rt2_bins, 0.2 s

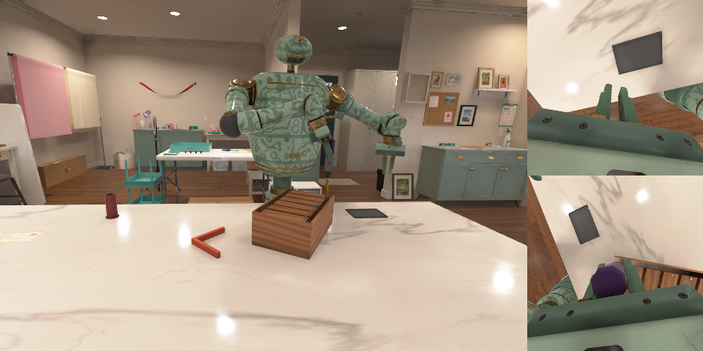R 420 19 265, 15 39 -91, 93 -37 0, 30. L 379 329 188, 0 -1 -100, -64 -77 1, 13. Base. Camera 1278 -523 417, -93 30 -23, 31 95 2

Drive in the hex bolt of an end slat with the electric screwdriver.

0 127 128 127 128 128 128 254 128 128 128 128 128 128 224 128 128 128
